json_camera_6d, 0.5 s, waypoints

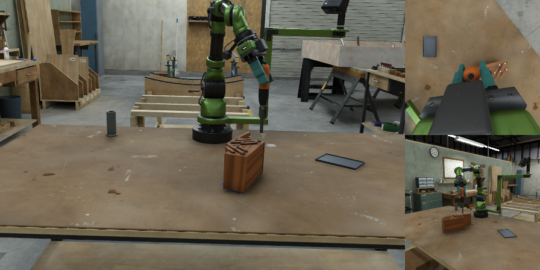R 193 -168 1245, 44 90 -4, -48 20 -86, 34. Camera 473, 3 -96 -26
{"arm": {"position": [0.193, -0.168, 1.245], "rotation": [0.763, -0.393, -0.513, -0.475, 0.197, -0.858], "gripper": 0.034}}

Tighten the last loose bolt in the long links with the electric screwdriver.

{"arm": {"position": [0.186, -0.158, 1.250], "rotation": [0.762, -0.394, -0.513, -0.475, 0.197, -0.858], "gripper": 0.000}}
